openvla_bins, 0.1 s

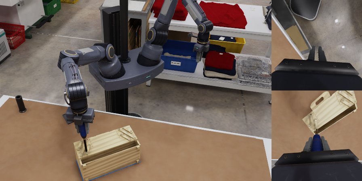R -235 177 1177, -1 78 62, 100 7 -7, 30. L 402 -196 1680, -3 79 61, 67 -44 59, 11. Base. Camera 1186, 2 -79 -62

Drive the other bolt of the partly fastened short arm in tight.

128 128 128 128 128 128 1 128 128 128 128 128 128 26 128 128 128
